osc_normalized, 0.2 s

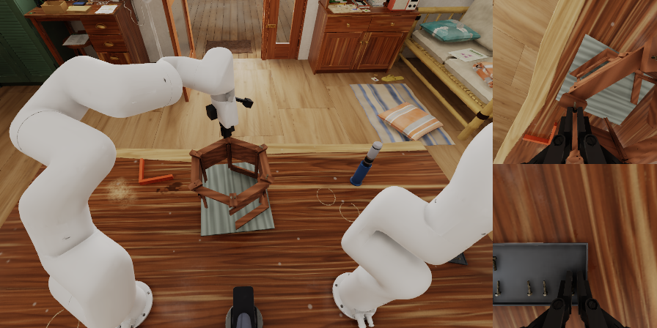R 267 -711 30, 4 20 -98, 98 -22 -1, 8. L 554 46 225, 0 -1 -100, -87 -50 0, 6. Camera -83 -3 804, 64 -2 -77, -4 -100 0

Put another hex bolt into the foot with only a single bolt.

[0.000, 0.000, 0.000, 0.000, 0.000, 0.000, 0.93, 0.000, 0.000, 0.000, 0.000, 0.000, 0.000, 0.99]
